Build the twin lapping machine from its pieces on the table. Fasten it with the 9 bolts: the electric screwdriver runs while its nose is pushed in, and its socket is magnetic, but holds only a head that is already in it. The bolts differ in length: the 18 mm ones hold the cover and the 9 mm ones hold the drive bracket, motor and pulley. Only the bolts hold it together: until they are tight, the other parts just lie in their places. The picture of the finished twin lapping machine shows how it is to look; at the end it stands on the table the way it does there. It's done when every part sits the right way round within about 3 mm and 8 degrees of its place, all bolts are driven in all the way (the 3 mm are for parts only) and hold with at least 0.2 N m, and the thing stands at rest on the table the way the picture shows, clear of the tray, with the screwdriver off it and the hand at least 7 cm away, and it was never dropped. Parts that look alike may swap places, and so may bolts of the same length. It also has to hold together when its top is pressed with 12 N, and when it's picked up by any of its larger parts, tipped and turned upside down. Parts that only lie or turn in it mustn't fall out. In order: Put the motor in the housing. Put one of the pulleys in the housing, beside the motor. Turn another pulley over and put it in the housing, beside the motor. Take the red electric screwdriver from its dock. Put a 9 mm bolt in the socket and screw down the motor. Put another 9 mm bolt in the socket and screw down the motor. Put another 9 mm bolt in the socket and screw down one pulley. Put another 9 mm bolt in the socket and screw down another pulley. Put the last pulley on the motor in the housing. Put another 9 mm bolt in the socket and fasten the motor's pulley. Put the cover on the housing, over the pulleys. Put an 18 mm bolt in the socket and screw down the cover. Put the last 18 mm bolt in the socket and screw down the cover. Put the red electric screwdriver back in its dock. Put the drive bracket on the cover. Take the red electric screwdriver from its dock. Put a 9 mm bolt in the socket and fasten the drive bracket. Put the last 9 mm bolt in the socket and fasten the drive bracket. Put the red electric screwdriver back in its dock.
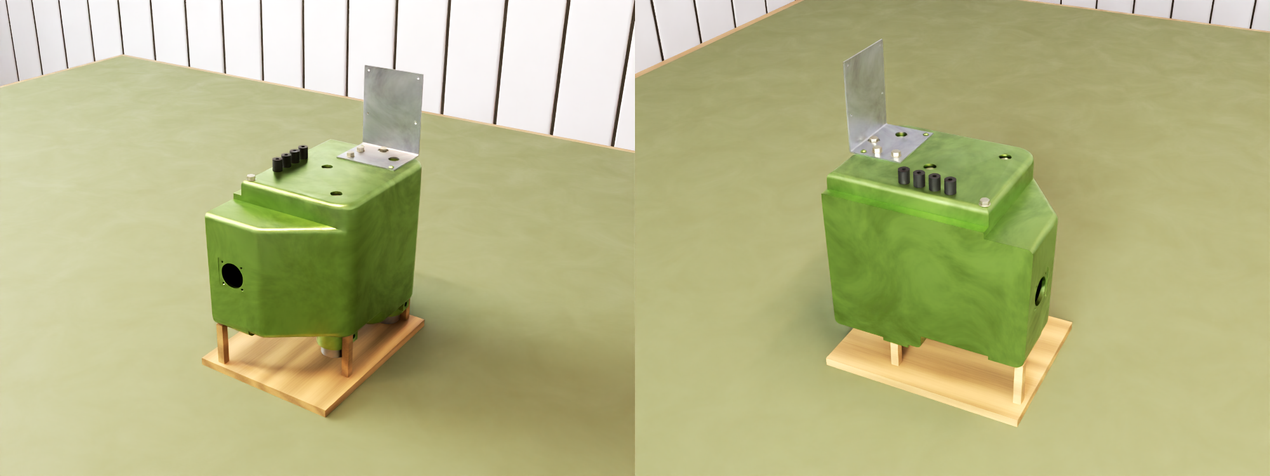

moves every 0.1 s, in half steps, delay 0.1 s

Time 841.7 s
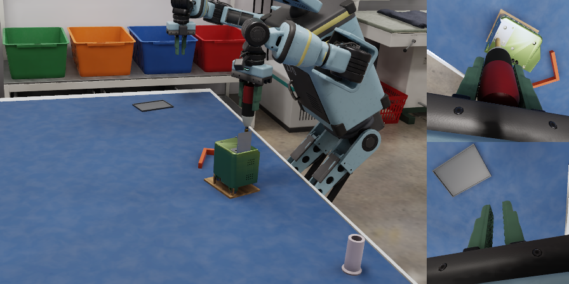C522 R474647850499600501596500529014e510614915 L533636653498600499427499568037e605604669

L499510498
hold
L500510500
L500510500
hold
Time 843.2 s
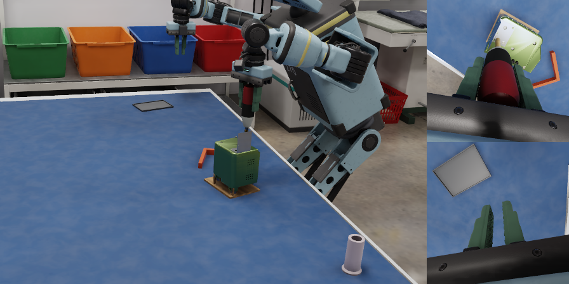C522 R474647850499600501596500529014e510614915 L533637653499600499427499568037e605604669

hold
L500510500500502500500
hold
hold
L500510497
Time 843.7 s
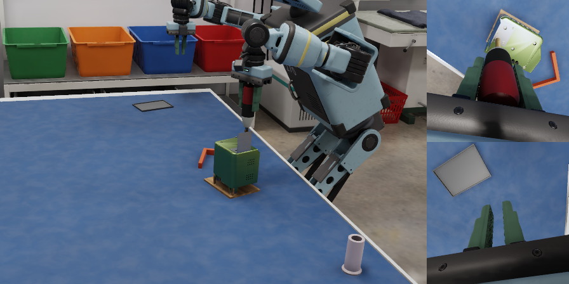C522 R474647850499600501596500529014e510614915 L533637653499600499427500568037e605604669

hold
L499512498
hold
hold
hold
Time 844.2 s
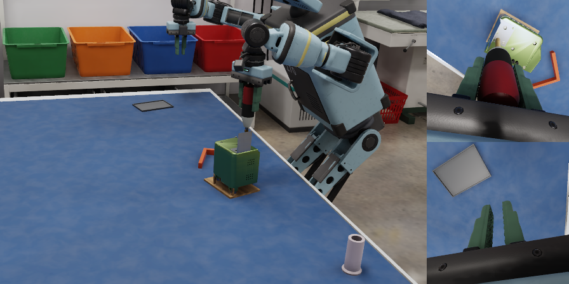C522 R474646850499600501596500529014e510614915 L533637653499600499427500568037e605604669

hold
hold
hold
hold
hold
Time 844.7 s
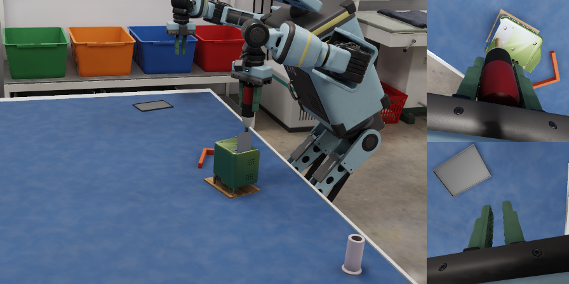C522 R474646850499600501596500529014e510614915 L533637653499600499427500568037e605604669

hold
hold
hold
hold
hold
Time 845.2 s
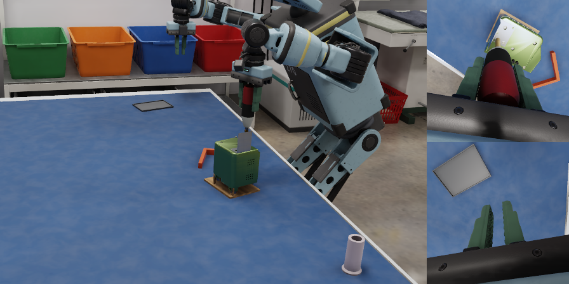C522 R474646850499600501596500529014e510614915 L533637653499600499427500568037e605604669

hold
hold
hold
hold
hold
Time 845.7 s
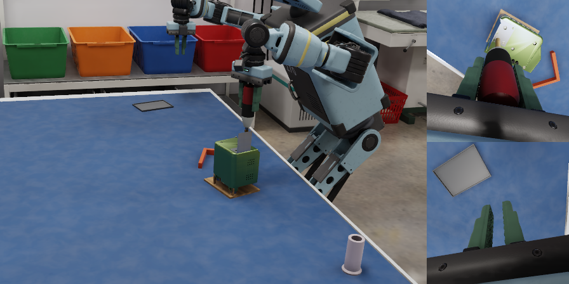C522 R474646850499600501596500529014e510614915 L533637653499600499427500568037e605604669

hold
hold
hold
hold
hold
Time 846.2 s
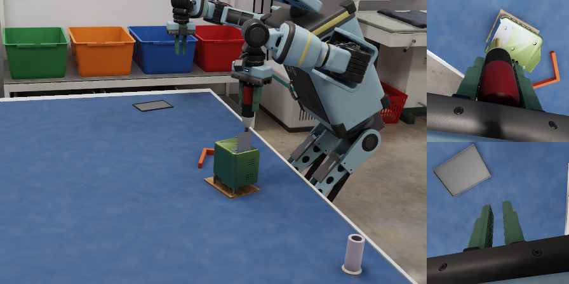C522 R474646850499600501596500529014e510614915 L533637653499600499427500568037e605604669

hold
hold
hold
hold
hold
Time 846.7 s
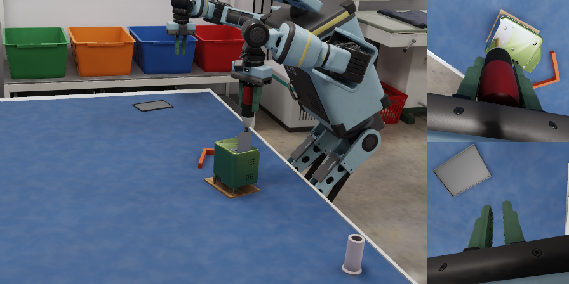C522 R474646850499600501596500529014e510614915 L533637653499600499427500568037e605604669

hold
hold
hold
hold
hold
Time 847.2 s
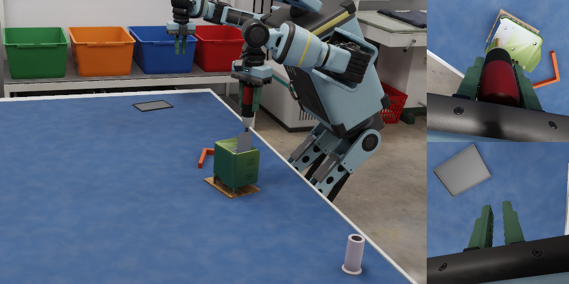C522 R474646850499600501596500529014e510614915 L533637653499600499427500568037e605604669

hold
hold
hold
L500500500
L500484500500500500500
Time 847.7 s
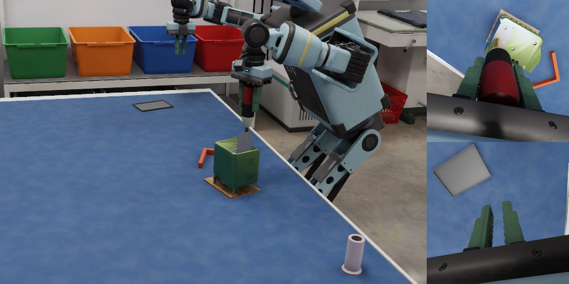C522 R474646850499600501596500529014e510614915 L533637653499600499427500568037e605604669

L498470501
L501458502
L502450503
L501446502
L502444496
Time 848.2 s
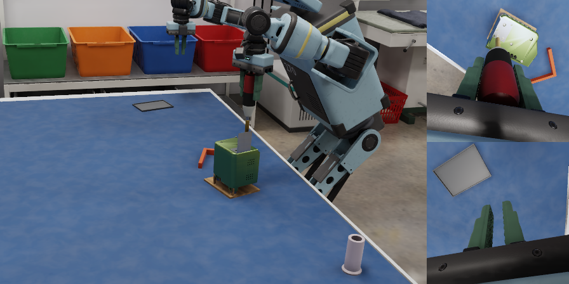C522 R474646850499600501596500529014e510614915 L533627654499600499427500568037e604601670

L507448493498498501500
L522458479498494501500e506478505
L539468465500490500500e521478502
L559480448500486500500e536484499
L571490434500482500500e543490498
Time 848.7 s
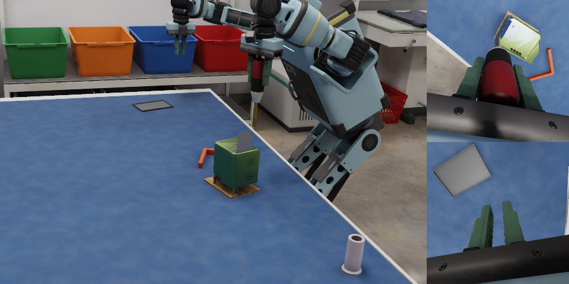C522 R474646850499600501596501529014e510614915 L539615647498600499423499564037e604596672

L577498425502480499500e540496498
L575496423500480500500
L577500425499480498500e529498499
L575504426499480498500
L571510431500480500500
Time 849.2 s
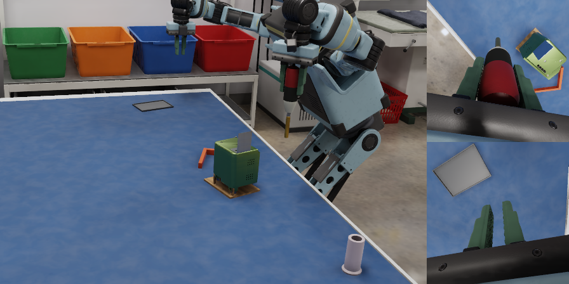C522 R474647850499600501596500529014e510613915 L558616629499600499413499550037e614594671

L566526438500480500500
L559546442499480498500e513534491
L553564450499480498500
R500500500 L544568456500480500500
L535560463500484500500
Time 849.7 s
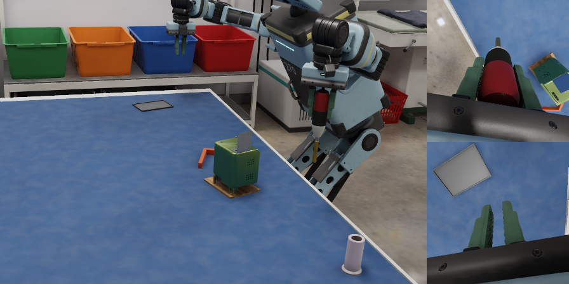C522 R474647850499600501596500529014e510613915 L577628610499600499405500530037e619601669

L524546475499488498500
L512530486497492500500
L505514494
hold
hold
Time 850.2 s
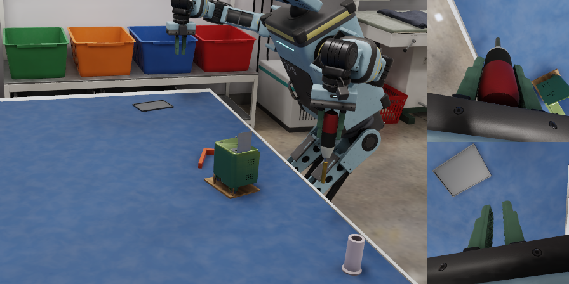C522 R474646850499600501596500529014e510613915 L582638605500600498403500522037e621606668

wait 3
B500502500
B500507500
B500513500
B500518500
B500523500
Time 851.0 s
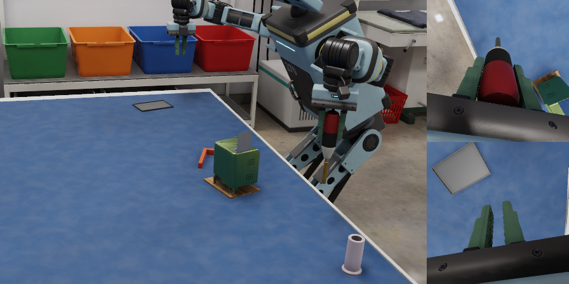C522 R475647848499600500596500529014e511613913 L582637603500600498403500522037e622606665

B500527500
B500530500
B500532499
B500534499
B500535500
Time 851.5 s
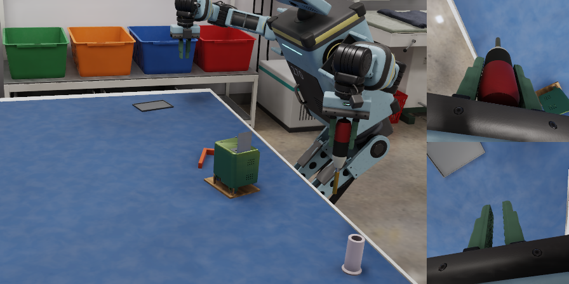C522 R480646833499600501596500529014e515613898 L587637588499600498403500522037e627606651

B501535500
B501534500
B500533500
B500531500
B500528500
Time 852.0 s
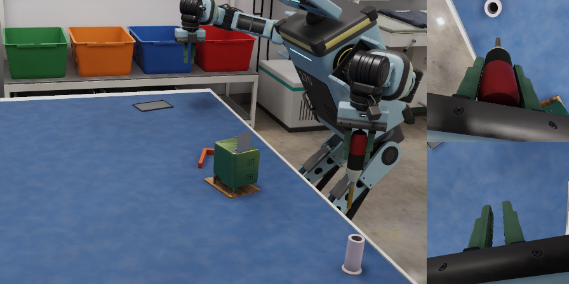C522 R485647815499600501596500529014e521613880 L592638569500600499403500522037e632606632

B500523500
B500519500
B500514500
B500509500
hold
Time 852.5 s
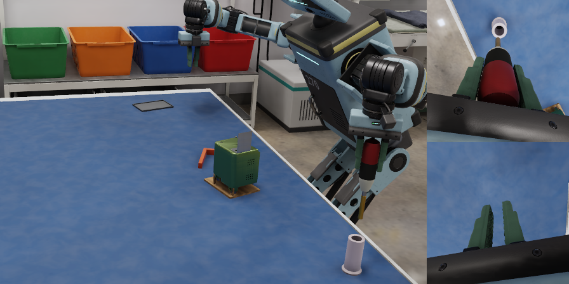C522 R489646803499600501596500529014e524613868 L596638558499600499403500523037e635606621

hold
hold
hold
hold
hold
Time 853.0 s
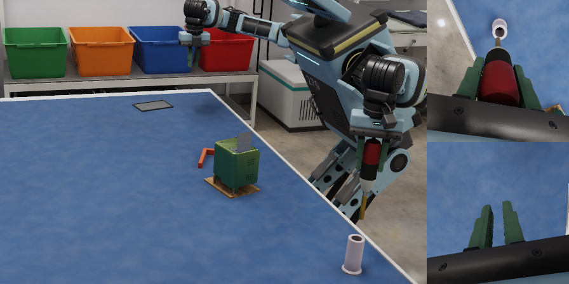C522 R489646802499600501596500529014e525613867 L596637557500600498403500523037e636606620

hold
hold
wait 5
L501502502
L502508503
L502514503
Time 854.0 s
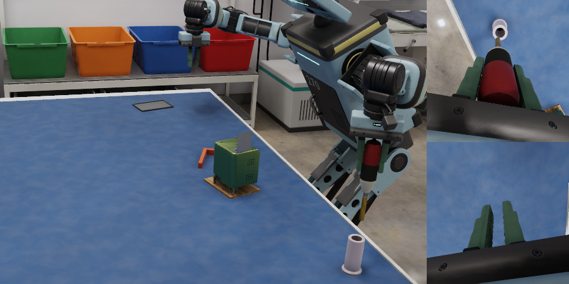C522 R489646802499600501596500529014e525613867 L596638557500600498403500523037e636606620

L502516503
L502514503503500500500
L500508503
L498502501
hold
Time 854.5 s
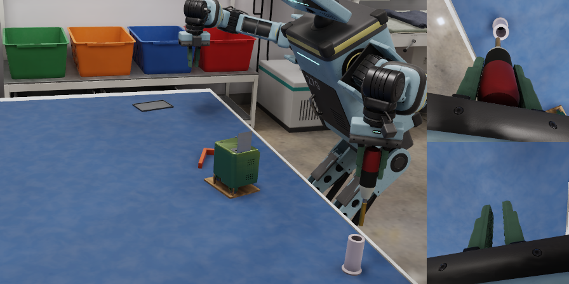C522 R489646802499600501596500529014e525613867 L597642558499600500403499523037e638608620

hold
hold
L500498500
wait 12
L499500498
L498504497
L496510495
L494516492
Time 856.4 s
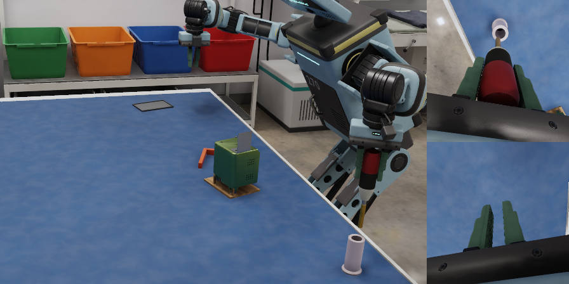C522 R489646802499600501596500529014e525613867 L596643557499600500403499523037e637608620

L493520493
L494522495
L498526497
L499528498
L500532500
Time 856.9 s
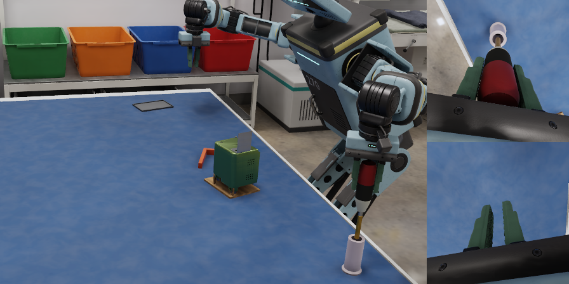C522 R489646802499600501596500529014e525613867 L595650556500600500403500523037e636609619

L498536501
L500542500
L501546502
L503542500
L500534500
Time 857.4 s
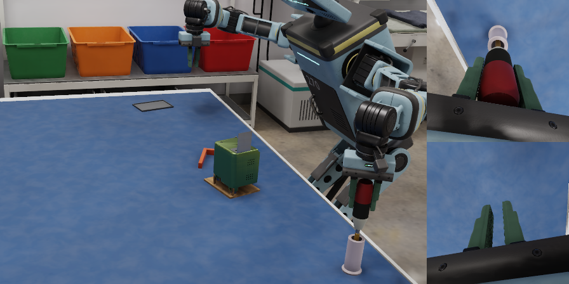C522 R489646802499600501596500529014e525613867 L595662555500600500403500523037e638613619

L500524500
L501516502
L501506502
L501500502
hold
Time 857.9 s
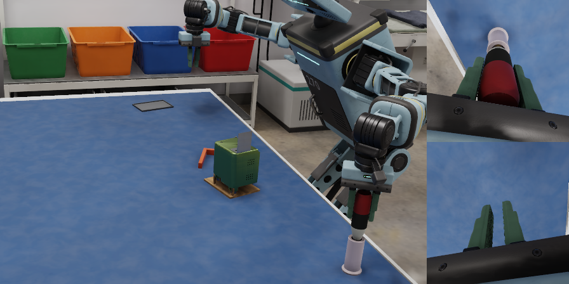C522 R489646802499600501596500529014e525613867 L595668556499600500403499523037e639615619

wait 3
L500500500
L500504500
L500506500
L500506500
L500506500
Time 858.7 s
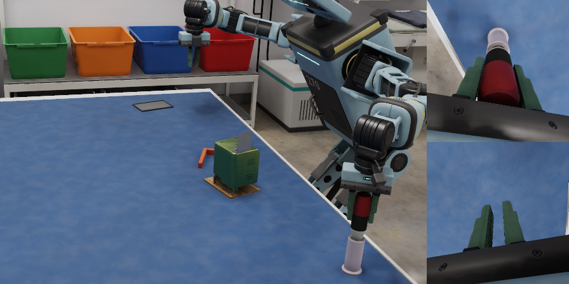C522 R489646802499600501596500529014e525613867 L595669556499600500403499523037e639615619

L501506502
L501506502
L500498500
hold
hold
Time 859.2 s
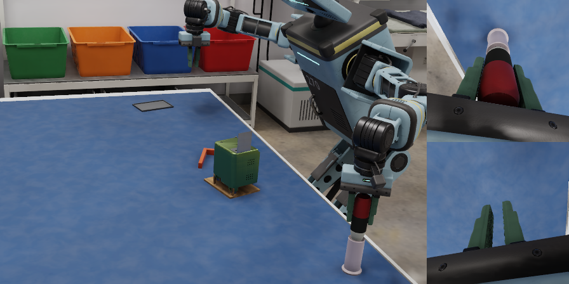C522 R489646802499600501596500529014e525613867 L595670556499600500403499523037e639616619

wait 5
L501500502500500500519
hold
hold
hold
L500498500
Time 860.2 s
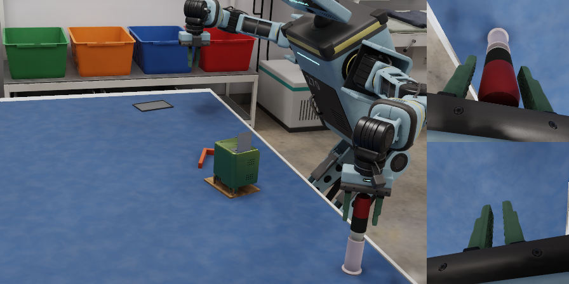C522 R489646802499600501596500529014e525613867 L595670556499600500403499523056e639616619

L500492500
L500482500
L500470500
L500458500
L500450500
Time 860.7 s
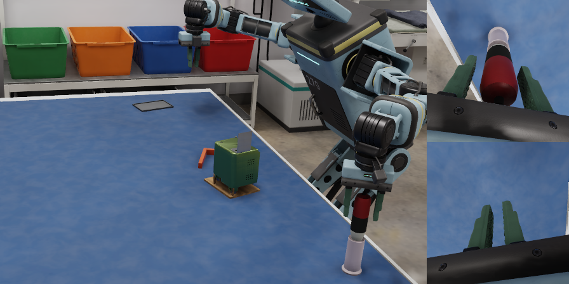C522 R489646802499600501596500529014e525613867 L595666556499600500403499523056e639615619

L500446500
L500444500
L498444501
L500448500
L500454500
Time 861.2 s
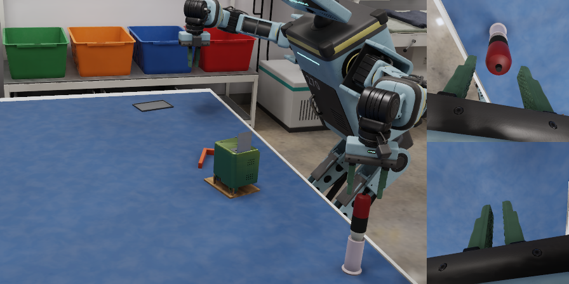C522 R489646802499600501596500529014e525613867 L595651556499600500403499523056e637611619

L498466501
L500478503
hold
L500498500
hold
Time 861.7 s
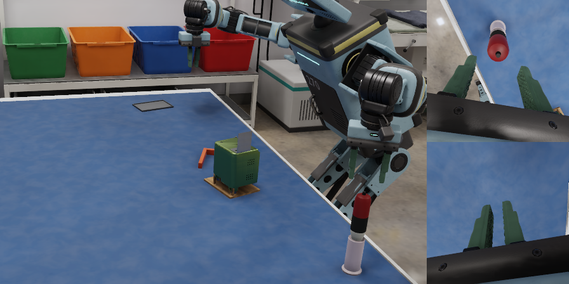C522 R489646802499600501596500529014e525613867 L595643556499600500403499523056e635608619

hold
hold
hold
hold
hold
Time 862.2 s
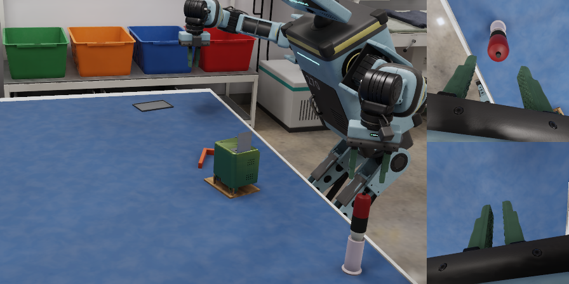C522 R489646802499600501596500529014e525613867 L595643556499600500403499523056e634608619

hold
hold
hold
hold
hold
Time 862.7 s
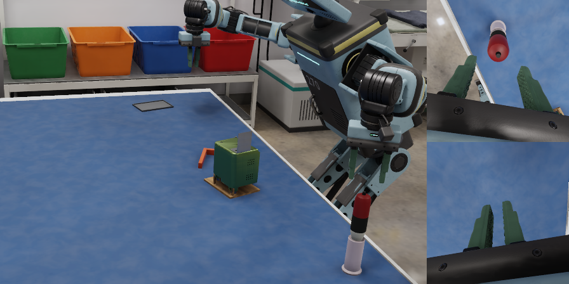C522 R489646802499600501596500529014e525613867 L595643556499600500403499523056e634608619

done
